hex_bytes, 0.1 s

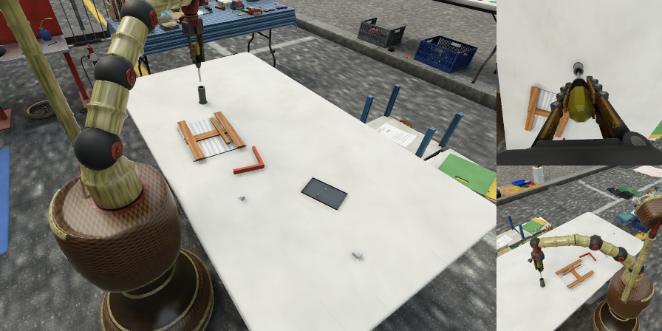R -258 565 1414, 2 100 1, 68 -2 73, 32. Base. Camera 814, 0 68 74, 100 1 0

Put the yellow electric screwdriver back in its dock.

800801837800800800FFF800800800
